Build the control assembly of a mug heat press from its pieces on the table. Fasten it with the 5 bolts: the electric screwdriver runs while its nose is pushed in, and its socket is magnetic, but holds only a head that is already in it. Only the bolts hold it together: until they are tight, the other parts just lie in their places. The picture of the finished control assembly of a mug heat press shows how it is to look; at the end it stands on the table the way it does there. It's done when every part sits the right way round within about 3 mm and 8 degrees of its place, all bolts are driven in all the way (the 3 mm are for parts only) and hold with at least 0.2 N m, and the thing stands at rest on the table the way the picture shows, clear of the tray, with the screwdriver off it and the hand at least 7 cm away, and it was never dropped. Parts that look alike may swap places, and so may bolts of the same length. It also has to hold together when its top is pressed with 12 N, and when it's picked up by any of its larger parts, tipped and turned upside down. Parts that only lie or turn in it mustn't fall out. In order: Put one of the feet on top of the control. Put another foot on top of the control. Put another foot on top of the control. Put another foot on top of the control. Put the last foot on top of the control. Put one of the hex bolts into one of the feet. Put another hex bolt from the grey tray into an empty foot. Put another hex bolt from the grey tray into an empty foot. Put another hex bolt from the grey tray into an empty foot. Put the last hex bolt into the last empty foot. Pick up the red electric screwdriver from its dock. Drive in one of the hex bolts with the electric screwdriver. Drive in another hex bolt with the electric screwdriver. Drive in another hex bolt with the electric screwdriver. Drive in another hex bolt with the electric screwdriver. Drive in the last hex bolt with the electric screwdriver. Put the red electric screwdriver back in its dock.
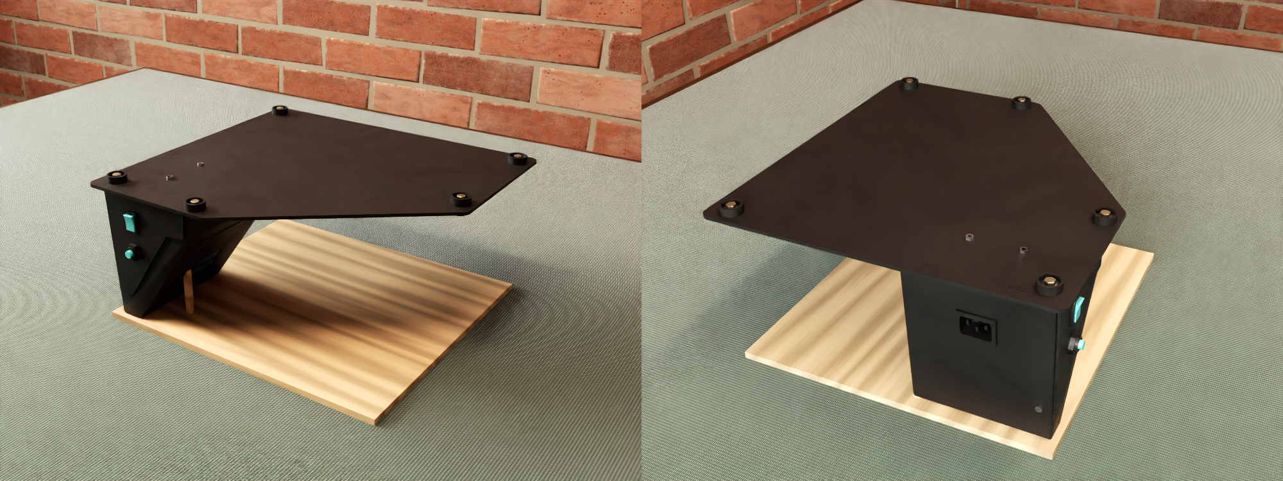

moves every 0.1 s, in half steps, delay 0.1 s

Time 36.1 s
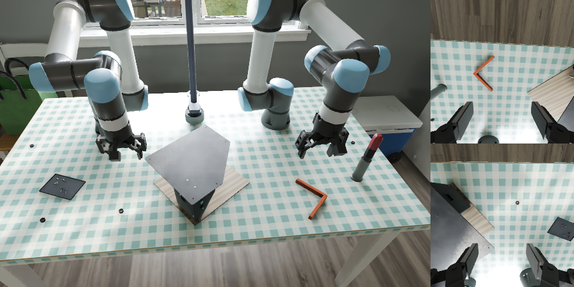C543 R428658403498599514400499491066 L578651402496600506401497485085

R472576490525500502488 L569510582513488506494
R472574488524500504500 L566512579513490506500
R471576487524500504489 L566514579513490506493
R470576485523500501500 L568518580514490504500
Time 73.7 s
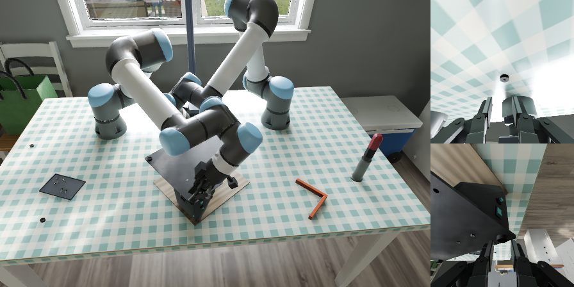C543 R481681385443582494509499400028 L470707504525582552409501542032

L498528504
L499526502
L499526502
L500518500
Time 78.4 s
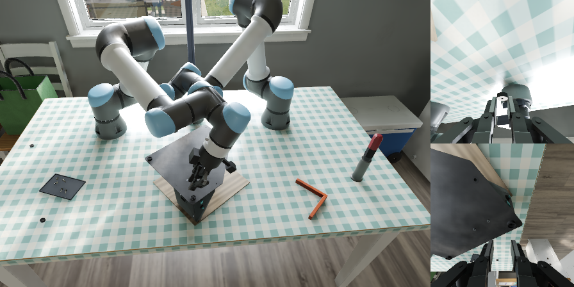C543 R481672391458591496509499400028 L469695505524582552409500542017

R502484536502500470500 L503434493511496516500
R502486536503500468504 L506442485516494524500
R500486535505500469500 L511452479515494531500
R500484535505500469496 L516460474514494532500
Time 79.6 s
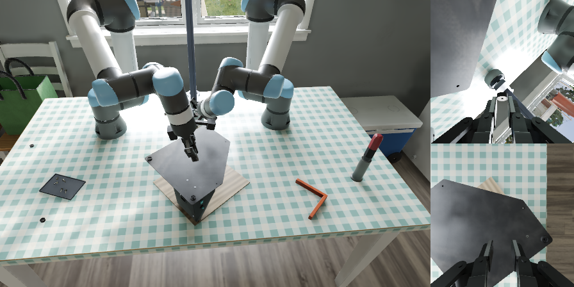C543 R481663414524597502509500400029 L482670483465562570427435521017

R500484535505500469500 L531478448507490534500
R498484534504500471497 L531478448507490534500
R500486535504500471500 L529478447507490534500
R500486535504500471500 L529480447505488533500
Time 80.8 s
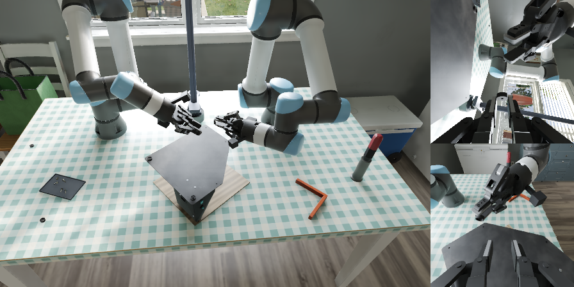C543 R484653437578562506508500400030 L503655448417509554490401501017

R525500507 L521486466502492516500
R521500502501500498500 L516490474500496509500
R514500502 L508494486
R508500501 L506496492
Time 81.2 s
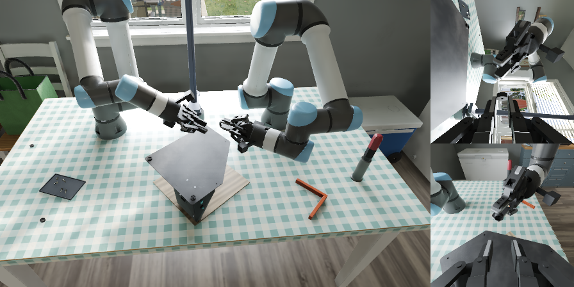C543 R489653438581559507509500400030 L507652441413501550499400500017

R504500500 L502500496502500501500
L501500498
L500500500
hold
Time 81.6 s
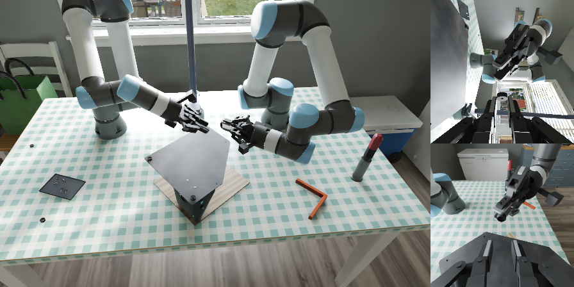C543 R490653438581558507509500400030 L508651440413500550500400499017

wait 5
R508498501
R523496503
R533496505
R530496506
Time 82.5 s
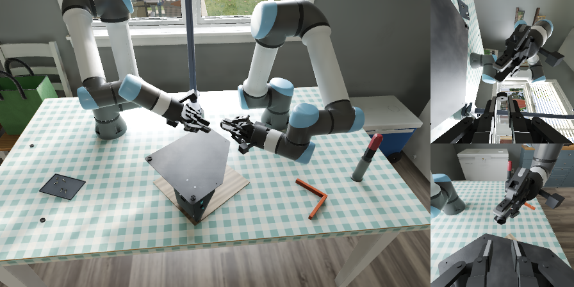C543 R492652438581558507509500400030 L508651440413500550500400499017

R527496503
R525500502
R519500502
R514498502
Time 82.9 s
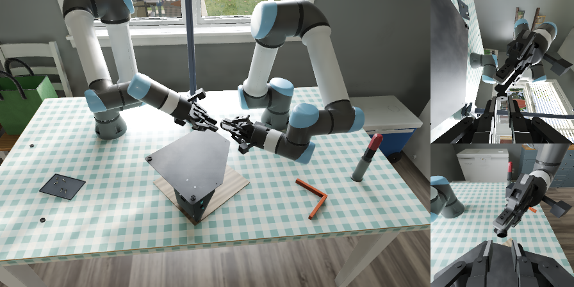C543 R498652439581559507509500400030 L508651440413500550500400499017

R509500500
hold
R500500500
R499498502500500500479
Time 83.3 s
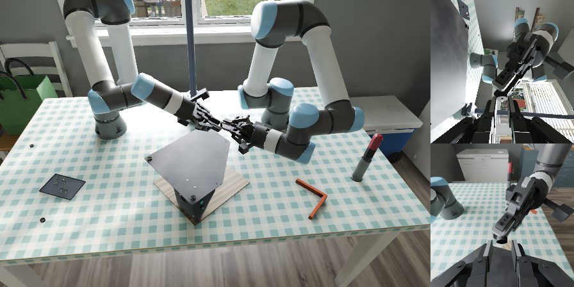C543 R500652439581559507509500400030 L508651440413500550500400499017

hold
R500500500
hold
hold
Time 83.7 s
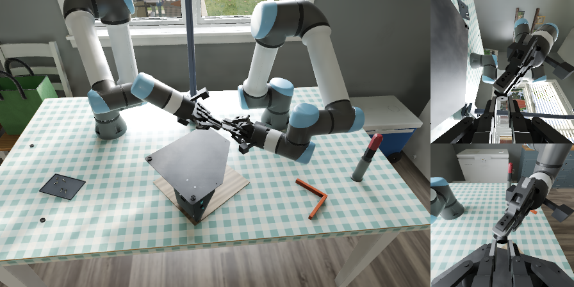C543 R500652439581558507509500400016 L508651440413500550500400499017

hold
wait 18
L500500500499500502515
hold
L500500500500500500500
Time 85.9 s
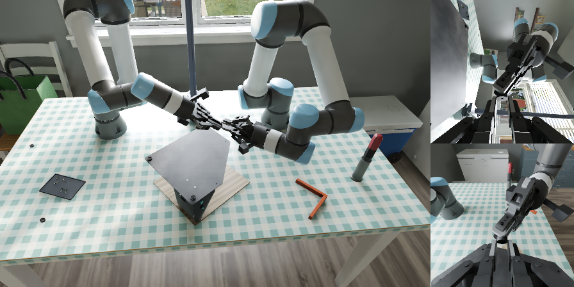C543 R500652439581559507509500400016 L508652440413499550500400499025

hold
R496500500 L504500500
R478500499 L515500500
R468502499502500505500 L528500501
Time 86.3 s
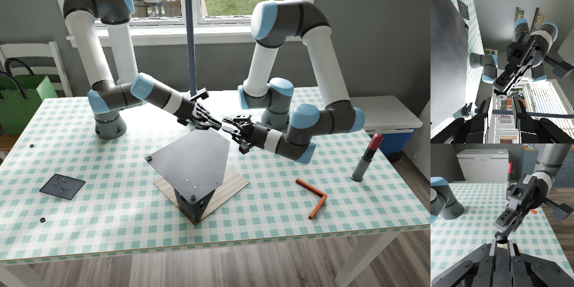C543 R499652439581559507509500400016 L509652440413500550500400499032

R471508507505500519500 L540500504
R477512518508502532500 L552500505
R484514528509502539500 L566498504
R489518535508502541500 L577496503
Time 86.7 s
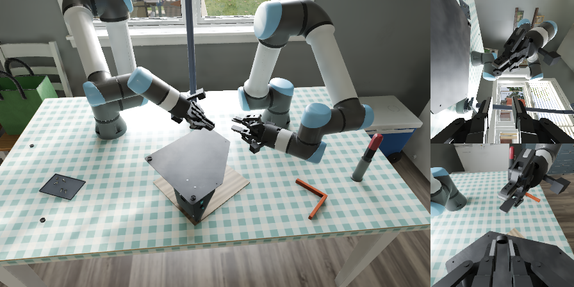C543 R493654442571570509507506400016 L519652441413499549500400499032

R495520537507502540500 L584494502
R497520538507504538500 L586494502
R497520536507504538500 L586494502
R498518534506504537500 L587494501
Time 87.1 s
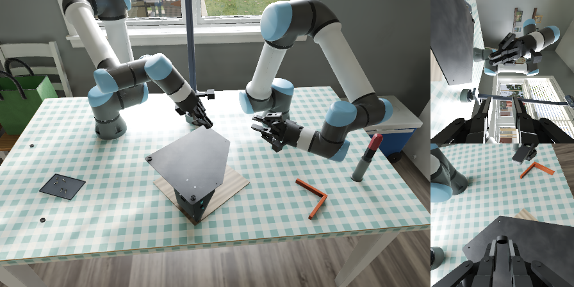C543 R492658450548587513502513401016 L537650442413500549500400499032

R498518534505504539500 L587494501
R496518533505504539500 L586496502
R496518533503504538500 L585496504
R498518534503504538500 L585496504
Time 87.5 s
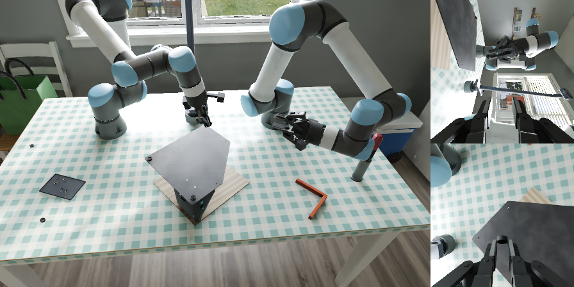C543 R491662457522596515494516401016 L556649442413500549500400500032

R498516534503506538500 L577496503
R498518534501506538500 L568496503
R498518534501504538500 L556496502
R497518536500504539500 L541496500
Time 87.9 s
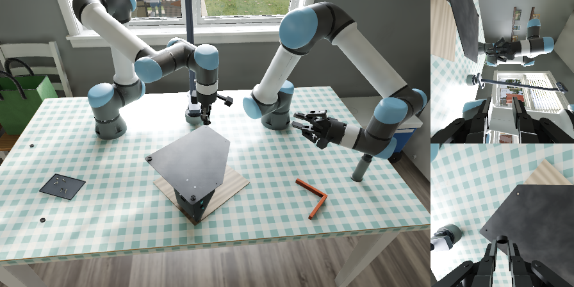C543 R490666465495599515486514402016 L573648443413500549500400500032

R496518535500506539500 L529496499
R496520535499506539500 L520498500
R497524536499504539500 L513500501
R499524532499504539500 L508500501
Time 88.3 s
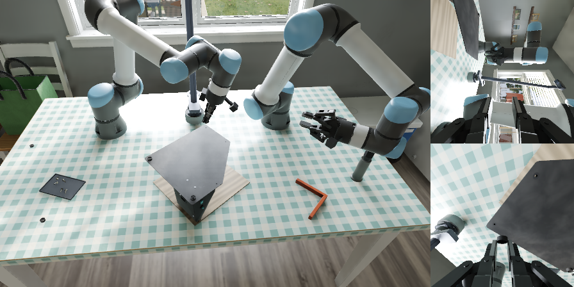C543 R490670473467593515479508403016 L579648443413500550500400500032

R498524525497504538500
R498526519497504532500
R500528511498502519500
R501526503
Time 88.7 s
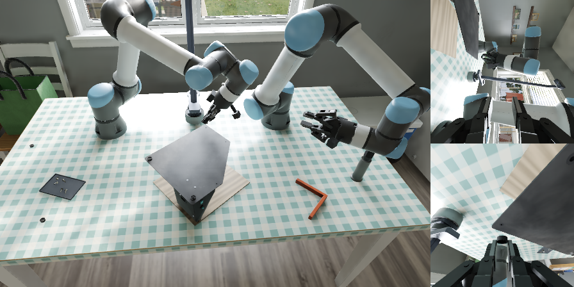C543 R489675478445583514475500403016 L579648443413500550500400500032

R500520500499502502500
R500512500
R500506500500500500500
hold
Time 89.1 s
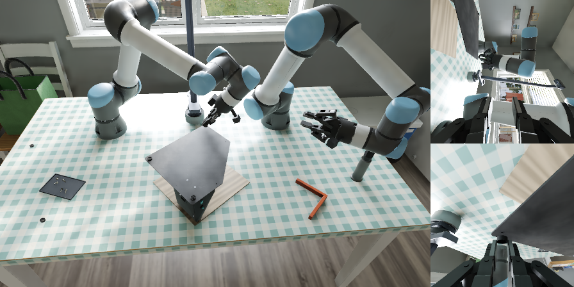C543 R489679478444581514475499403016 L579648443413499550500400500032

hold
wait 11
R500502500
R500504500
R500504500
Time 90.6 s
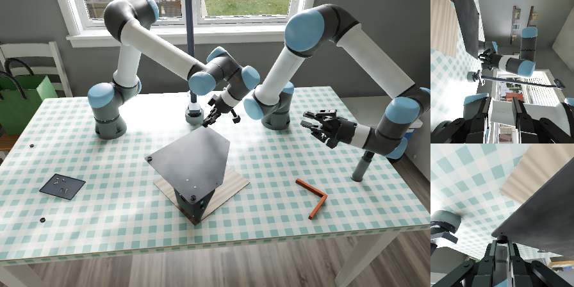C543 R489679478444582514475499403016 L579648443413499550500400500032

R500504500
R500504500
R500504500
R500504500
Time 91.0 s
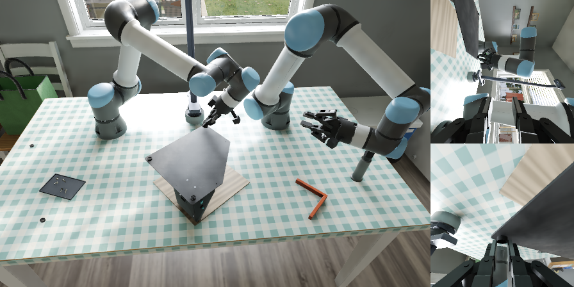C543 R489680478444582514475499403016 L579648443413499550500400500032

R500504500
hold
R500502500
R500504500
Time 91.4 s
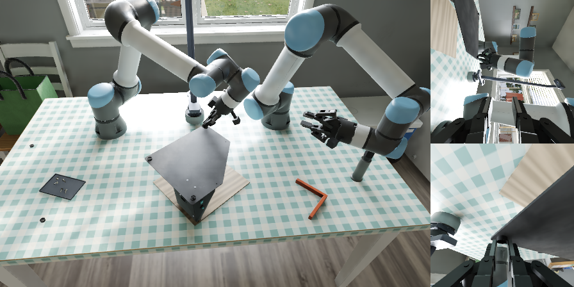C543 R489681478444582514475499403016 L579648443413499550500400500032

R500504500
R500504500
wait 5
R500502500500500500514
R500502500500500500512
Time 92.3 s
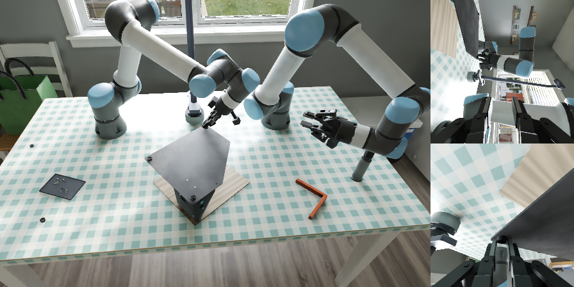C543 R489681478444581514475499403016 L579648443413499550500400500032

hold
R500498500
R500492500
R500492500
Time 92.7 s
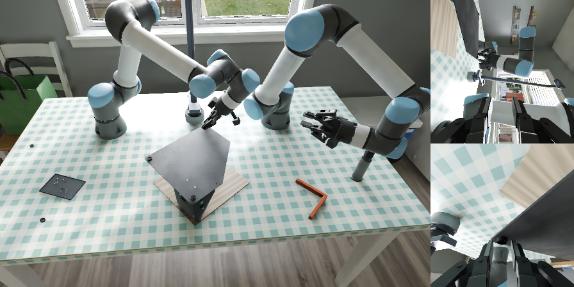C543 R489681478444581514475499403028 L579648443413499550500400500032

hold
hold
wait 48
R500490500
R500472500
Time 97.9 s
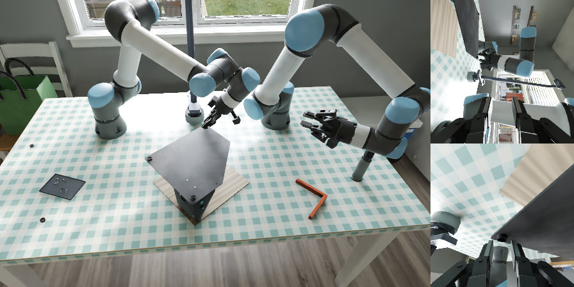C543 R489681478444581514475499403028 L579648443413499550500400500032

R480466500501502498500
R451474503501504498500
R422488503499510497500
R403502504497514497500
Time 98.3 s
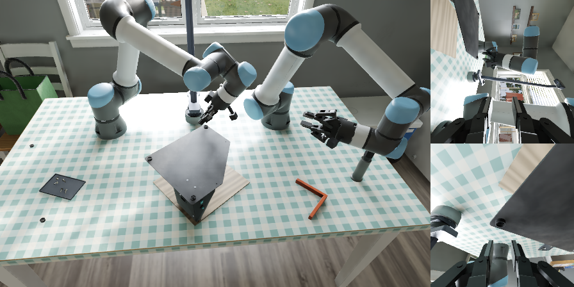C543 R484675478445582515473500404028 L579648443413499550500400500032

R394510504495518496500
R394510504495520496500
R392510503497520497500
R392512503497520497500
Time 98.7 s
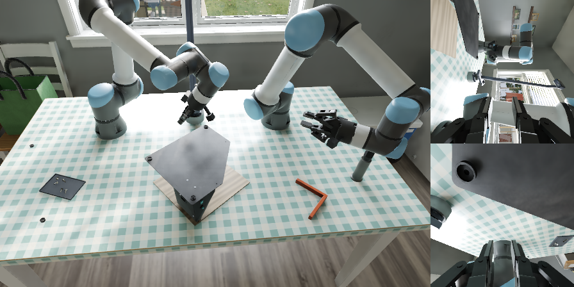C543 R462676479450584520461498408028 L579648443413499550500400500032

R392510503497520497500
R392508503496520498504
R392508503496520498500
R392510503496520498496
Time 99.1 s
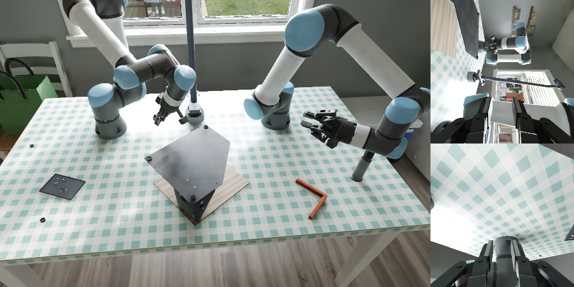C543 R438679480456586527446499416034 L579648443413499550500400499032

R392512503498520499500
R392512503498520499500
R393510501500520500500
R391508501499520502500
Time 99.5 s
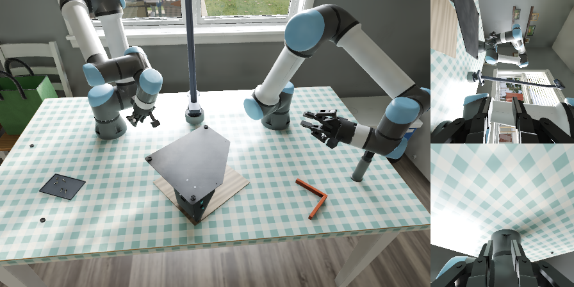C543 R414682481463587532433499425030 L579648443413499550500400499032

R388508502499520502500
R390510502499520502500
R390510502499520502504
R392508503501520503500
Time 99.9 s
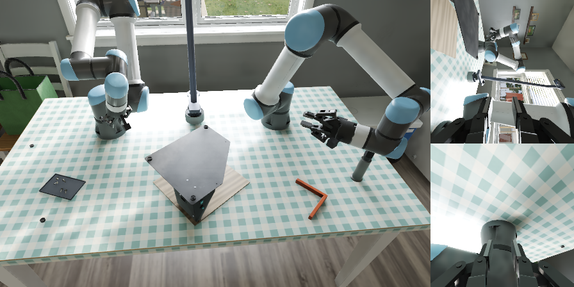C543 R389684482470587538422501437030 L579648443413499550500400499032

R392506503501520503497
R389508504501520503500
R387508503503520503500
R388508502503520503500
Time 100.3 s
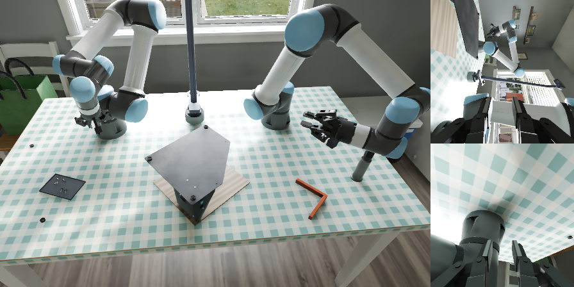C543 R366686483478587544413502451031 L579648443413499550500400500032

R388508502502520505500
R392508503502520505500
R392510503505520504500
R390510502505518504500
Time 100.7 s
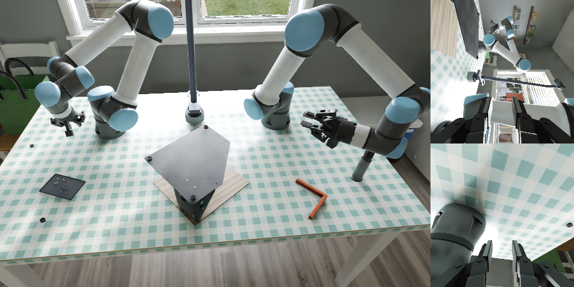C543 R342689484485586549406503467031 L579648443413500550500400500032

R388510502505518504500
R387508503504520506500
R389510504505520504500
R388510502505518504500
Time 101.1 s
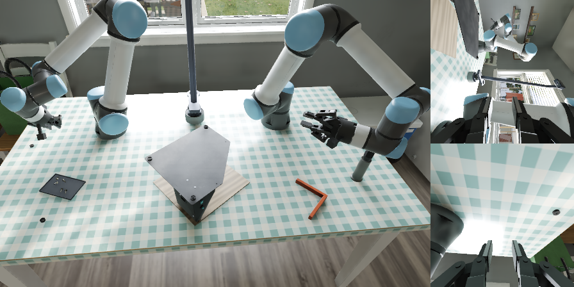C543 R319691485493584554402503482031 L579648443413500550500400500032

R391510501505516504500
R394512502505516504500
R408516501505512504500
R428522499503506503500
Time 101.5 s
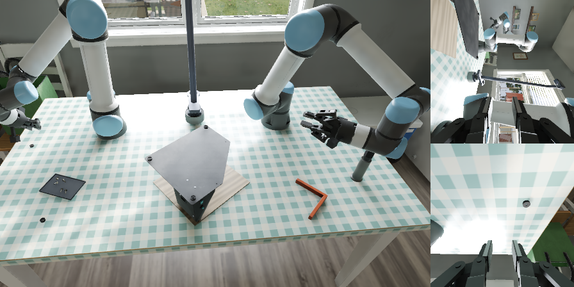C543 R296694486499582557400502497031 L579648443413499550500400500032

R455524498
R478526499
R496522500
R500514500
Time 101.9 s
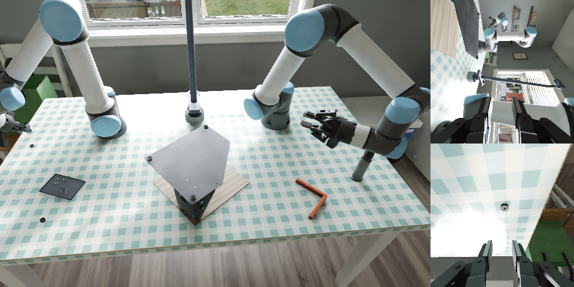C543 R286699486501581558400501500031 L579648443413499550500400500032

R498506499
hold
hold
hold
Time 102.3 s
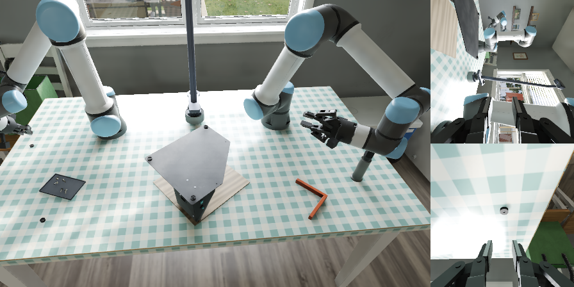C543 R285701486500581558400500499031 L579648443413499550500400500032

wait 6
R499510497
R497526497
R497538497
R497544497
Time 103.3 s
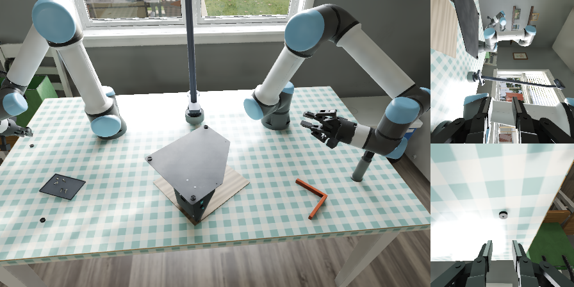C543 R285704485500581558400500499031 L579648443413499550500400500032

R497540497
R499532497
R499526497
R501522498
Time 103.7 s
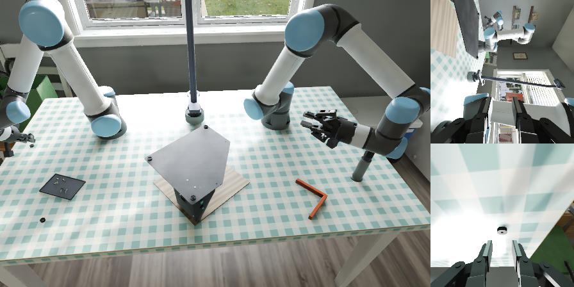C543 R284712485500581558400500499031 L579648443413499550500400500032

R500516500
R498510499
R500508500
hold
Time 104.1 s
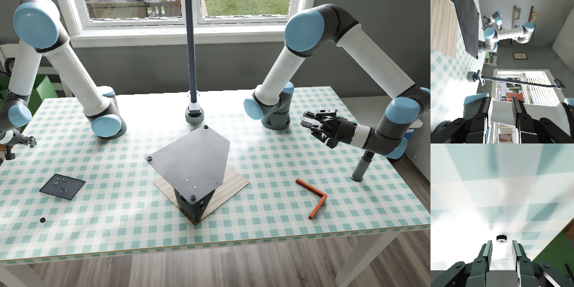C543 R284716485500581558400500499031 L579648443413499550500400500032

hold
R500498500500500500478
hold
hold
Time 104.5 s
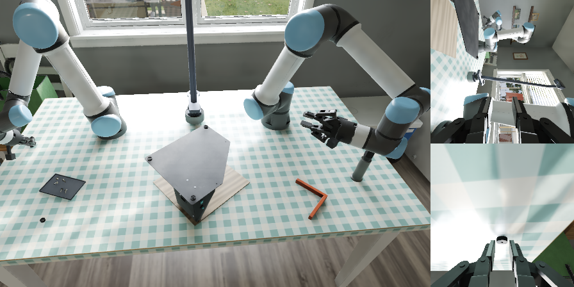C543 R285716485500581558400500499017 L579648443413499550500400500032

hold
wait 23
R500488500 L490500498
R500472500 L478500495500502500500
R507458499 L464502493500506500500
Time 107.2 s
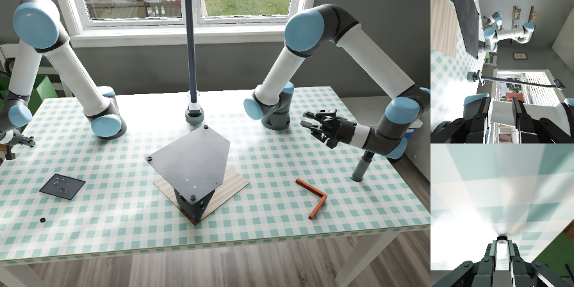C543 R285715485500581558400500499016 L578648443413499550500400500032

R517450496499500497500 L448504490500508500500
R541450492495498491500 L432504486500512500500
R572456485493496486500 L422502484500514500500
R591464481491492481500 L419502485500516500500
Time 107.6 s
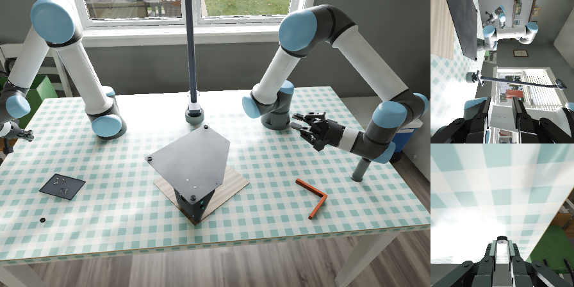C543 R289705484501582557400502498016 L567648441417499555500400499032

R601468478487492475500 L419504485500516500500
R605472478484492471500 L419504485500514500500
R604472476484490471500 L420504483500514500500
R605472474484490471500 L419504485500516500500
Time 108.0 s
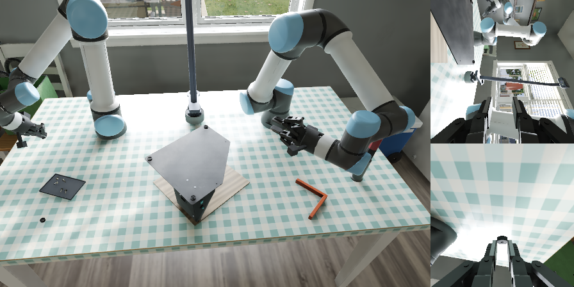C543 R310698479510586549402517490016 L550649437424500565500400499032

R607472474481490472500 L419506485500516500503
R606472476479490473500 L419504487500514500500
R609470475479490473500 L419504485500514500496
R609470475481490474500 L419504485500516500500
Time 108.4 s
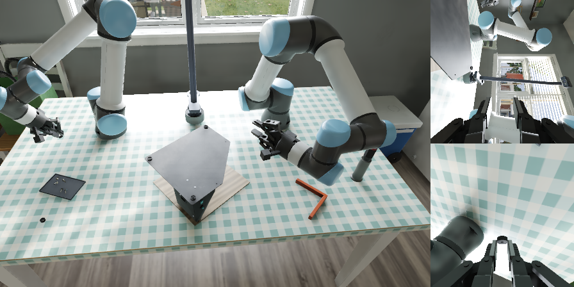C543 R333692474522589539408533478016 L532650434433500575500400500035

R606472476480488476500 L419504485502514501500
R604472476478488475500 L421502485502514501500
R605472474478490475500 L423502486502512501500
R605472474477490477500 L430504489499510502500
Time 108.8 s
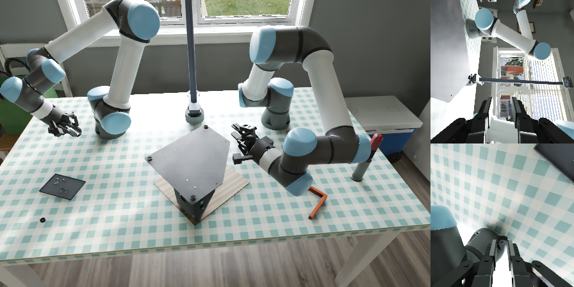C543 R357685468534590528417542464016 L514651430443500582499400500031

R604470476475490478500 L441504494499508502500
R606470476475490478500 L454502502502506501500
R607470474475488478500 L464502508
R607472474474488480500 L474500510500500500500
